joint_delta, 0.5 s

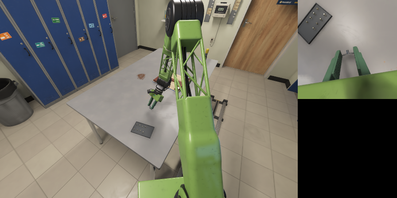R joints 0 44 117 41 45 -154, 701 117 44, -28 46 -84, 87 48 -2, 33. Torso joints 580. Base. Head -5 42. Camera 23 187 748, 74 -7 -67, -9 -100 0

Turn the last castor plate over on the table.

R521527483537586425498 B500500500 E501500
